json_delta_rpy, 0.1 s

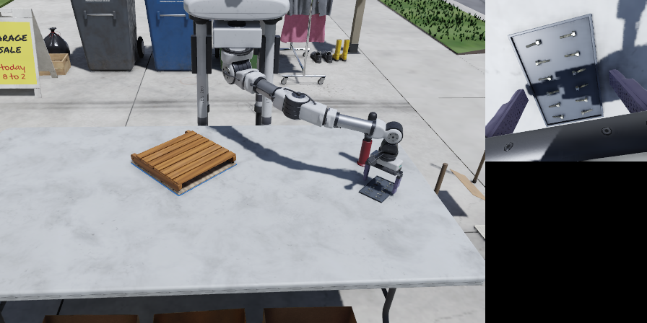R 694 530 786, 0 -1 -100, -72 -70 1, 110. Base. Camera 1972 -102 1727, -84 7 -54, 6 100 2

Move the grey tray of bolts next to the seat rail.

{}
